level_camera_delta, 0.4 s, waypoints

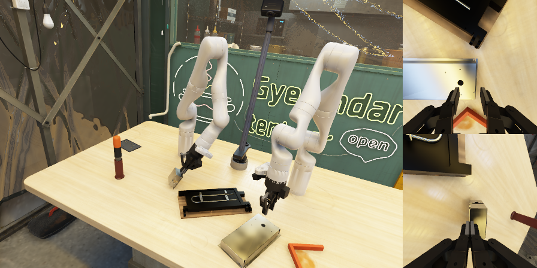R -32 636 957, -50 86 -10, -84 -51 -16, 0. L 318 618 708, 0 100 0, 75 0 66, 38. Camera 1484, 3 42 91, 100 -8 0

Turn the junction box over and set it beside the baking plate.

R516512503495499526515 L500500500
